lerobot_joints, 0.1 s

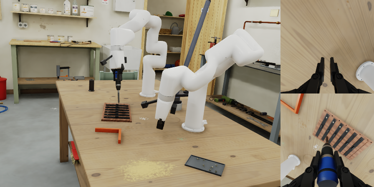R joints 74 3 -33 116 15 53 18, 424 36 232, 0 24 -97, 25 -94 -23, 31. L joints 40 -42 -74 153 -32 58 -40, 324 444 94, -6 -28 -96, -57 -78 26, 13. Camera 873 1490 560, -37 -89 -27, -93 36 7
{"right_j1.pos": 74.2, "right_j2.pos": 2.8, "right_j3.pos": -33.3, "right_j4.pos": 116.3, "right_j5.pos": 15.0, "right_j6.pos": 53.2, "right_j7.pos": 18.3, "right_grip.pos": 35, "left_j1.pos": 39.7, "left_j2.pos": -41.9, "left_j3.pos": -74.0, "left_j4.pos": 152.9, "left_j5.pos": -32.0, "left_j6.pos": 57.5, "left_j7.pos": -39.5, "left_grip.pos": 15}

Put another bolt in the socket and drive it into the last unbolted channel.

{"right_j1.pos": 72.4, "right_j2.pos": 2.7, "right_j3.pos": -34.8, "right_j4.pos": 115.2, "right_j5.pos": 7.5, "right_j6.pos": 59.3, "right_j7.pos": 27.4, "right_grip.pos": 0, "left_j1.pos": 31.3, "left_j2.pos": -34.8, "left_j3.pos": -67.6, "left_j4.pos": 154.3, "left_j5.pos": -33.4, "left_j6.pos": 55.3, "left_j7.pos": -22.5, "left_grip.pos": 15}
